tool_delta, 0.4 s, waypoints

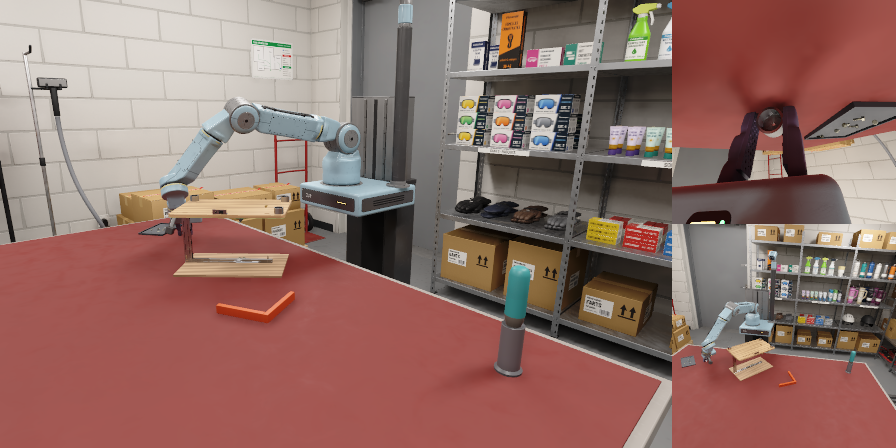R -550 433 1500, -9 91 41, -98 0 -21, 25. Base. Camera 450, 0 26 97, 100 -1 0

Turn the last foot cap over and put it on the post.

R484510425497492455496 B500500500
